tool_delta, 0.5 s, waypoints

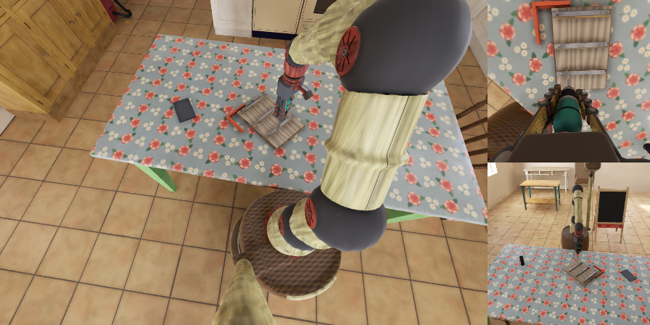R 169 659 529, 1 100 0, 74 0 67, 34. Base. Camera 1623, 0 91 40, 100 0 0

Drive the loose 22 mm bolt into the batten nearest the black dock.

R531469514499501500467 B500500500
